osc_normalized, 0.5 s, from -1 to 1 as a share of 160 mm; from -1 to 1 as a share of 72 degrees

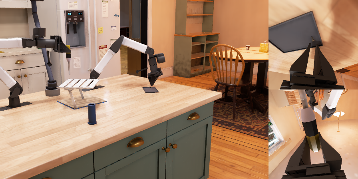R 179 28 315, 35 93 -8, -94 35 0, 27. L 383 609 31, 22 9 -97, -34 94 1, 15. Camera 1772 -1031 548, -67 70 -25, 72 69 0

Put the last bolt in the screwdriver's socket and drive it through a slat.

[0.000, 0.000, 0.000, 0.000, 0.000, 0.000, 0.53, -0.016, -0.024, -0.090, -0.012, 0.007, 0.000, 0.60]
